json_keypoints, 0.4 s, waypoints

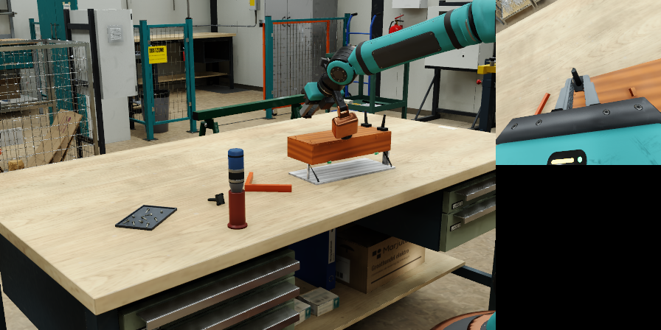R 742 104 194, 74 -5 -67, -11 -99 -5, 19. Camera -587 1229 505, 80 -54 -26, -57 -82 -2
{"arm": {"points": [652.6, 109.3, 273.9, 744.1, 123.4, 195.0, 739.9, 84.4, 193.0]}}

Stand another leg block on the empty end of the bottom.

{"arm": {"points": [658.1, 144.0, 232.9, 748.2, 149.3, 153.0, 746.9, 129.0, 152.8]}}
